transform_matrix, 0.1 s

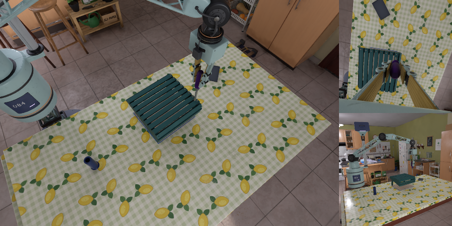R 690 785 366, 0 -2 -100, 100 7 -1, 30. Base. Camera 1076 345 1050, -41 29 -87, 57 82 0
matrix: -0.066 0.998 -0.004 0.690 0.998 0.066 -0.015 0.785 -0.015 -0.005 -1.000 0.366; gripper: 0.030
base: 0.000 0.000 0.000

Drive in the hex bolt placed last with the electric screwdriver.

matrix: -0.066 0.998 0.001 0.690 0.998 0.066 0.000 0.790 0.000 0.001 -1.000 0.359; gripper: 0.000
